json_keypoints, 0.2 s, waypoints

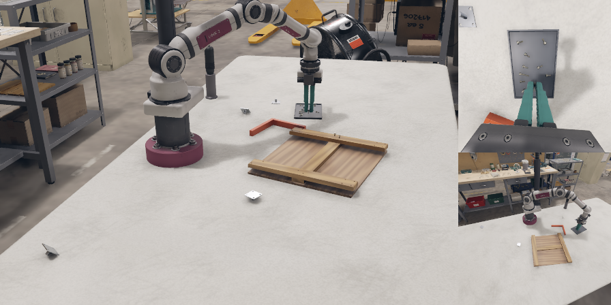R 325 427 786, 0 1 -100, 100 6 0, 6. Camera 624 -1317 1419, -30 86 -41, 95 31 -4
{"arm": {"points": [325.6, 426.1, 905.8, 312.4, 426.1, 785.9, 338.4, 427.7, 785.8]}}

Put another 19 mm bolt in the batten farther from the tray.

{"arm": {"points": [326.8, 424.2, 906.8, 316.9, 422.0, 786.9, 336.0, 427.9, 786.8]}}
